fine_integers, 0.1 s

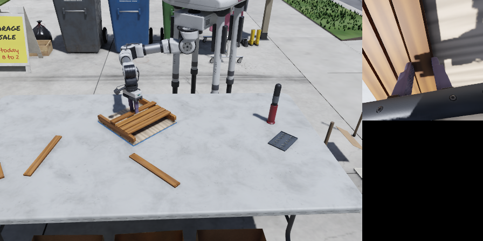R 731 -39 832, 1 7 -100, -22 -97 -7, 32. Base. Camera 1873 933 1727, -72 -43 -54, -52 85 2
73078,-3936,83153,-30549,3373,-92,3197,0,0,0

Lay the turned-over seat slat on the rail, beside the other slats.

73150,-3990,82853,-30593,3374,-208,1999,0,0,0
